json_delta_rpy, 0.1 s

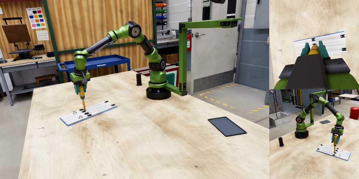R 500 -40 137, 9 -39 -91, -98 -22 0, 33. Camera 621 1013 473, -38 -86 -33, -90 43 -8

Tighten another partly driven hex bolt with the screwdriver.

{"arm": {"position": {"x": -2.6, "y": -0.2, "z": 0.0}, "rotation": {"roll": 0.1, "pitch": -1.2, "yaw": 0.0}, "grip": 0.00}}
